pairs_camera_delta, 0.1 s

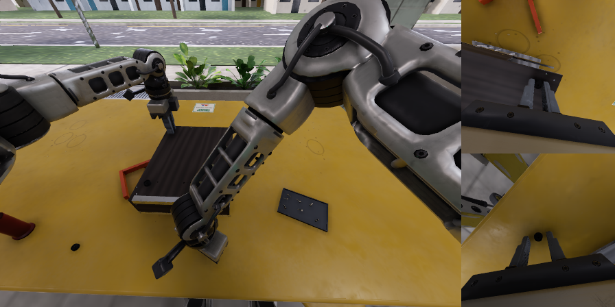R -65 253 410, 0 71 70, -87 -35 35, 34. L -213 -90 551, 0 70 71, 0 -71 70, 16. Base. Head 0 45. Camera 486, 0 -71 -71

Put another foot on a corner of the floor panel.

R: position x=-1 y=+4 z=+5 rotation rx=+0.0 ry=+0.0 rz=+0.1 | L: position x=+0 y=+3 z=+3 rotation rx=+0.0 ry=+0.0 rz=-0.1 grip=-4 | base forward=+0 left=+0 turn_left=+0.0 | head pan=+0.1 tilt=+0.0
